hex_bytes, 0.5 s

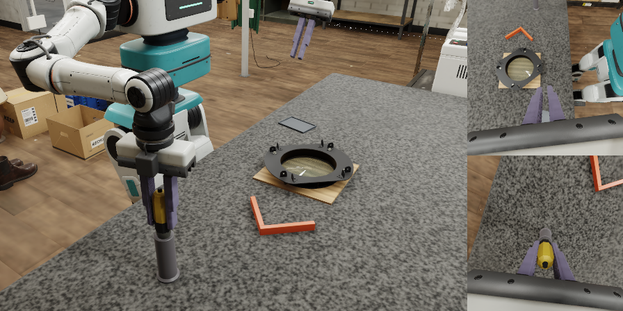R -136 493 626, -1 100 0, 96 1 -29, 29. L 193 354 1252, -29 86 -41, -90 -9 43, 13. Base. Camera 1400, 0 49 87, 100 0 0

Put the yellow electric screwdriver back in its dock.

7FE7F97E780080080087F800800800800800800E67800800800
